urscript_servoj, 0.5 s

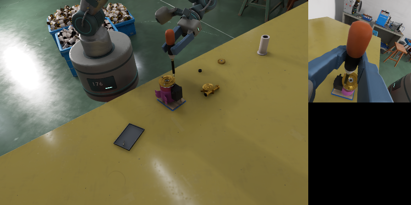R joints -75 34 101 -56 96 -38, 343 370 266, 67 -67 -33, -71 -71 -1, 28. Torso joints 109. Base. Camera 1142 394 781, -70 -10 -71, -1 99 -13
servoj([-1.3015, 0.5972, 1.7617, -0.9715, 1.6675, -0.6551])
rq_move(176)
set_torso([0.109])
set_base([0.000, 0.000, 0.0000])

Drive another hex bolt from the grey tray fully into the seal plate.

servoj([-1.3034, 0.6101, 1.7749, -0.9682, 1.6528, -0.6327])
rq_move(255)
set_base([0.000, 0.000, -0.0001])
